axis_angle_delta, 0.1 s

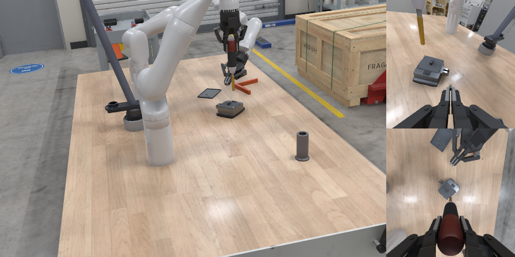R 411 -38 296, 0 0 -100, 100 0 0, 33. L 432 117 103, -60 -58 -55, -77 60 20, 2. Camera -46 -1741 753, 14 90 -41, 98 -20 -9

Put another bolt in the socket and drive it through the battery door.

right position: 1.4 3.1 0.0; rotation: -0.02 -0.97 0.25 0.2; gripper: 2.4
left position: 1.2 -3.3 -0.8; rotation: -0.93 0.23 -0.28 16.2; gripper: 0.0
